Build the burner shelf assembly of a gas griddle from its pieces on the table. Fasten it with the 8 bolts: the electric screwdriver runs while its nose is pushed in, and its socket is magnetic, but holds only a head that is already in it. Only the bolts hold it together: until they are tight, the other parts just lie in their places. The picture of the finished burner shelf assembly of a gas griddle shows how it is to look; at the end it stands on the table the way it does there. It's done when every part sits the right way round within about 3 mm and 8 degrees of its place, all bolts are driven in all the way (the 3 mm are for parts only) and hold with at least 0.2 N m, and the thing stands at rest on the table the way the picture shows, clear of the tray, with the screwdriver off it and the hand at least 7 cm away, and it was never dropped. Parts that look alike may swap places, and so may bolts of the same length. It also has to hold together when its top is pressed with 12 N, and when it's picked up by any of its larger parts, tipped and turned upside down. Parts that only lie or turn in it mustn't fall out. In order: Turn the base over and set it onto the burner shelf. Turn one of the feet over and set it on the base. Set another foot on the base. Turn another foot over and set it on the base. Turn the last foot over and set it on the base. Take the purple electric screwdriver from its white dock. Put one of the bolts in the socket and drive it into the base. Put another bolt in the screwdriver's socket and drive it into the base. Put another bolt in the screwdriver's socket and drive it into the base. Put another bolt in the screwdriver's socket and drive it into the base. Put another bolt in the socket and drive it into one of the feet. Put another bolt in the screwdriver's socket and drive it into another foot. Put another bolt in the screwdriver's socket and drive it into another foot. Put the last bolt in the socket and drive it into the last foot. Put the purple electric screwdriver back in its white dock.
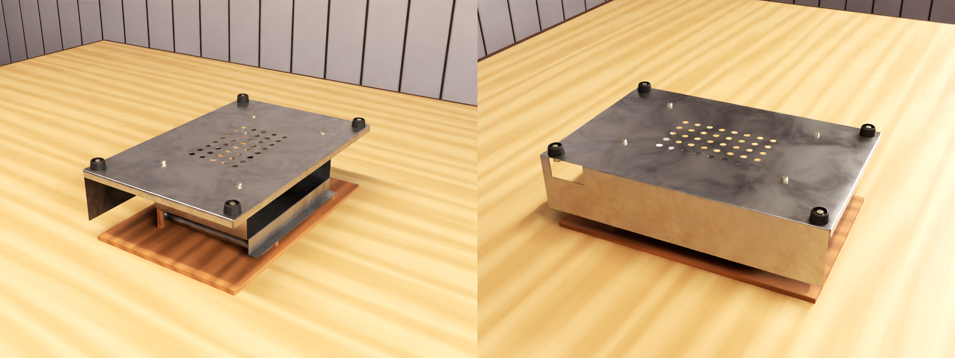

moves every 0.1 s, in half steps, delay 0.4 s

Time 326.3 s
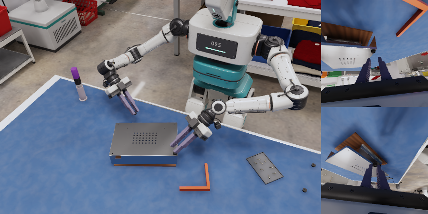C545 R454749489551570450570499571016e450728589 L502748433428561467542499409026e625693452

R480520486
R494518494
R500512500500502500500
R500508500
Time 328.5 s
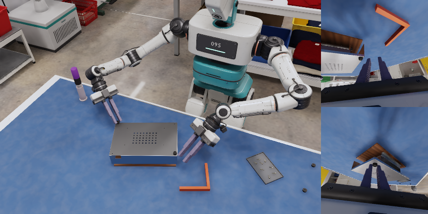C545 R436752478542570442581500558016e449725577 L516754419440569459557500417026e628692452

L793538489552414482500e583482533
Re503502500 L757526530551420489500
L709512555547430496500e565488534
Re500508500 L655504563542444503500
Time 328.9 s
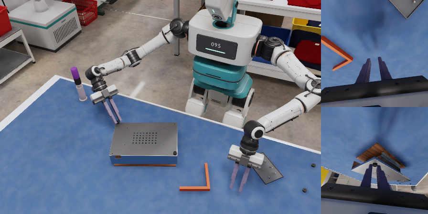C545 R436752478542570442581500558016e449726577 L574768392484590460594501465026e645689456

L604494551531458506500e534490523
Re499508501 L561498536521474502500
L523496514508490500500e504492504
Re499508501
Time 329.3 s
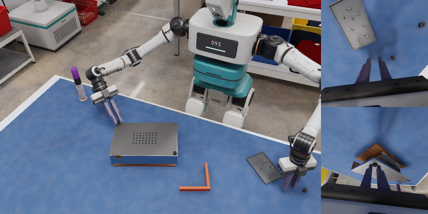C545 R436752478542570442581500558016e449725577 L626772400503600494598499521026e663687464

R500498500 L500498500e497494497
Re499508501
Le497492497
Re500506500
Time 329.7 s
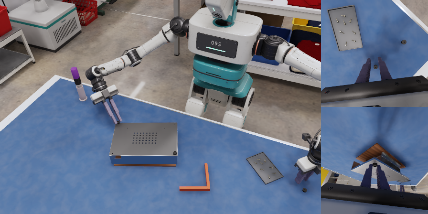C545 R436752478542570442581500558016e449725577 L638772406500600507593498536026e669687468

Le499494499
hold
hold
hold
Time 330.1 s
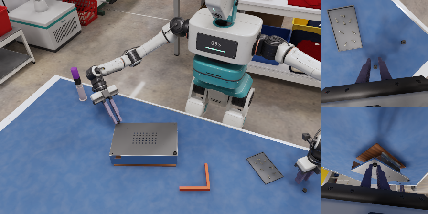C545 R436752478542570442581500558016e449725577 L638772406500600507593497536026e669687468

hold
hold
L500500500500498500505
L508496509504492504500
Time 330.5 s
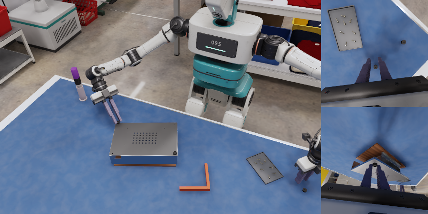C545 R436752478542570442581500558016e449725577 L638772407500600507593497536026e669686468

L524490524511486509500
L542486545520476514500
L553482563525466520505
L560480570528460523497
L562478568530458524500
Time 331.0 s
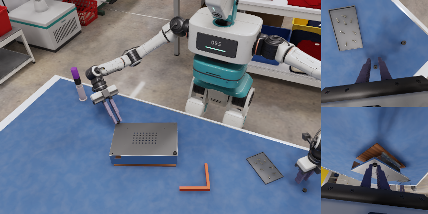C545 R436752478542570442581500558016e449725577 L638772407499600508592498539026e669686468

L556486560528464523500
L546500547523472517507
L532514530516480510500
L515524513
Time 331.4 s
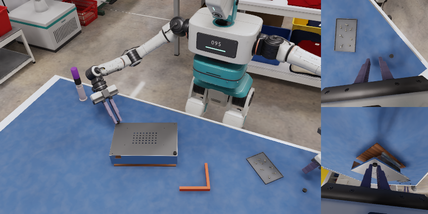C545 R436752478542570442581500558016e449725577 L650768420482596522580501560031e678686476

L503522503503498500500
L500510500
hold
hold
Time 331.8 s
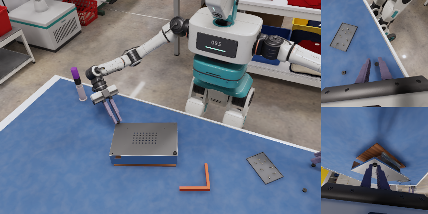C545 R436752478542570442581500558016e449725577 L660767430462587531564500577028e682688481

hold
hold
hold
hold
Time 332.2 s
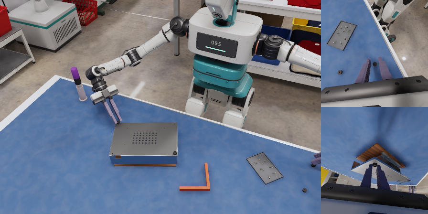C545 R436752478542570442581500558016e449725577 L660770431462587532563499577028e681688480

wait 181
R500502500 L500506500
R499506499 L500518497
R499510499 L500526497
R499508499 L499528499
R500506500 L497524500
R501506501 L500518500
L501512501
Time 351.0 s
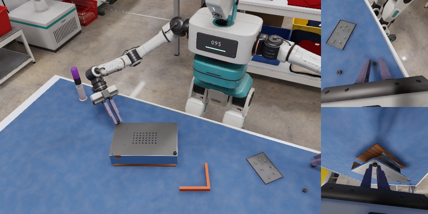C545 R436753478542570442581500558016e449725577 L660773430462587532564499577028e681689480

hold
R499500501
R499500501500500500515 L500500500500500500485
R500500500500500500510
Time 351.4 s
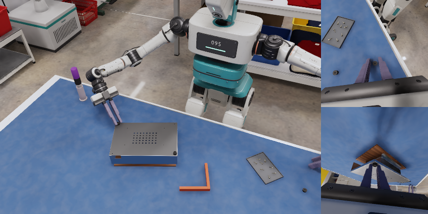C545 R436755478542570442581499558016e450725577 L660777430462587532564499577028e679690478

hold
hold
hold
hold
